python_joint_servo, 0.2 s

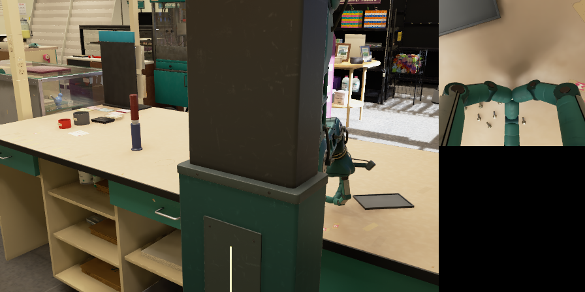R joints -13 -3 101 -12 -59 -162, 422 58 21, 0 0 -100, -100 5 0, 0, tips 0 -8 136, 8 5 136, -7 4 137. Torso joints 721. Base. Camera -713 -377 543, 77 57 -28, 60 -80 -1
arm.servo_j([-0.223, -0.058, 1.756, -0.207, -1.028, -2.824])
arm.gripper.move(0.000)
arm.move_thumb(0.000, -0.008, 0.136)
arm.move_index(0.008, 0.005, 0.136)
arm.move_middle(-0.007, 0.004, 0.137)
torso.move(0.721)
base.move(0.000, 0.000, 0.000)

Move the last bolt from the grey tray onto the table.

arm.servo_j([-0.292, -0.111, 1.772, -0.224, -0.996, -2.795])
arm.move_thumb(0.000, -0.005, 0.134)
arm.move_index(0.002, 0.002, 0.132)
arm.move_middle(-0.002, 0.001, 0.133)
